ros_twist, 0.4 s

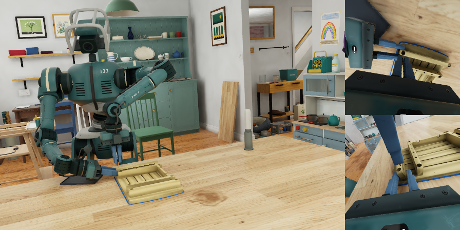R 467 95 29, -22 92 -32, 97 23 0, 24. L 465 108 79, 0 0 -100, -31 95 0, 6. Base. Camera 1702 215 447, -98 11 -16, 12 99 -8

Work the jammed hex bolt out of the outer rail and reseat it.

right_twist: {linear: {x: 0.003, y: 0.002, z: 0.002}, angular: {x: 0.00, y: 0.00, z: 0.00}}
right_gripper: {position: 0.024}
left_twist: {linear: {x: 0.000, y: 0.000, z: 0.000}, angular: {x: 0.00, y: 0.00, z: 0.00}}
left_gripper: {position: 0.000}
cmd_vel: {linear: {x: 0.000, y: 0.000}, angular: {z: 0.000}}
